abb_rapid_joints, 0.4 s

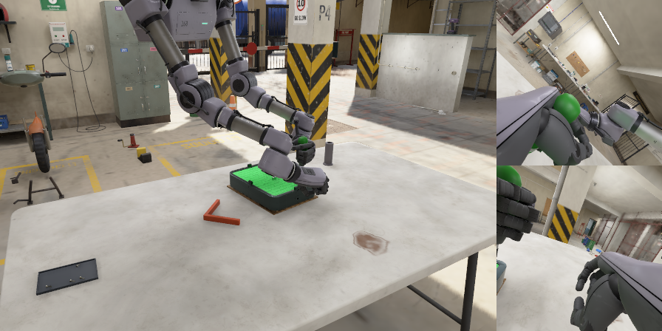R joints 24 -4 48 58 -43 -63, 577 -72 123, 12 41 -91, 79 51 33, 1, tips 15 35 109, 22 59 110, 5 44 74, -11 40 66, -27 38 60. L joints 15 -1 55 97 -69 -22, 467 -11 232, -26 -97 -1, -97 26 -1, 0, tips 15 -22 123, 19 -28 114, 5 -43 76, -11 -39 75, -26 -36 73. Torso joints 671. Base. Camera 870 -1126 641, -43 83 -37, 89 46 -1
T_ROB_R: MoveAbsJ [24.3,-3.7,48.5,58.1,-43.4,-63.5], vmax, fine, tool0;
T_ROB_R: g_MoveTo 1.2;
T_ROB_R: Set_thumb [15.0,34.9,108.7];
T_ROB_R: Set_index [21.9,58.5,109.6];
T_ROB_R: Set_middle [5.0,43.6,74.3];
T_ROB_R: Set_ring [-11.3,40.0,66.1];
T_ROB_R: Set_little [-27.1,38.1,59.5];
T_ROB_L: MoveAbsJ [14.8,-1.0,55.5,97.0,-68.7,-22.0], vmax, fine, tool0;
T_ROB_L: g_MoveTo 0.0;
T_ROB_L: Set_thumb [14.8,-21.5,123.4];
T_ROB_L: Set_index [18.9,-27.6,114.1];
T_ROB_L: Set_middle [5.0,-43.0,76.0];
T_ROB_L: Set_ring [-11.0,-39.2,74.6];
T_ROB_L: Set_little [-26.5,-36.2,72.6];
Set_torso [671.3];
Set_base [0.0,0.0,0.0];

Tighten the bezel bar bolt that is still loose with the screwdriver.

T_ROB_R: MoveAbsJ [24.4,-3.7,48.2,58.3,-43.3,-63.7], vmax, fine, tool0;
T_ROB_R: g_MoveTo 1.4;
T_ROB_R: Set_thumb [15.1,35.4,108.9];
T_ROB_R: Set_index [21.5,58.6,109.6];
T_ROB_R: Set_middle [5.0,44.0,74.3];
T_ROB_R: Set_ring [-11.4,39.7,66.6];
T_ROB_R: Set_little [-27.2,38.0,59.6];
T_ROB_L: MoveAbsJ [15.4,-0.9,53.8,97.7,-69.2,-23.2], vmax, fine, tool0;
T_ROB_L: Set_thumb [19.6,-40.0,120.2];
T_ROB_L: Set_index [17.9,-13.0,100.8];
T_ROB_L: Set_middle [5.0,-42.4,72.5];
T_ROB_L: Set_ring [-11.0,-40.6,65.8];
T_ROB_L: Set_little [-26.7,-37.3,58.9];
Set_torso [694.2];
